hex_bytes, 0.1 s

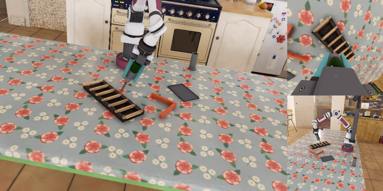R 3 505 979, -33 94 12, -94 -33 2, 37. Camera 644, 6 51 86, 99 -12 0

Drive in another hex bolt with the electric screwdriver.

7F582378C8358277EDFEC
